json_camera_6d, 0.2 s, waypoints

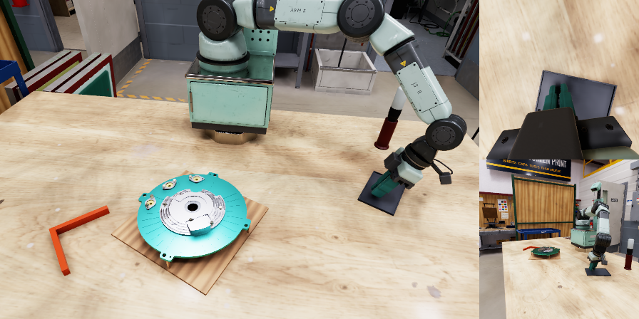R 378 84 833, -40 66 64, 24 -60 76, 8. Camera 600, 3 -78 -62
{"arm": {"position": [0.378, 0.084, 0.833], "rotation": [-0.888, -0.452, -0.084, 0.236, -0.604, 0.761], "gripper": 0.008}}

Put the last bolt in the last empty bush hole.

{"arm": {"position": [0.360, 0.076, 0.816], "rotation": [-0.908, -0.403, -0.113, 0.185, -0.629, 0.755], "gripper": 0.000}}
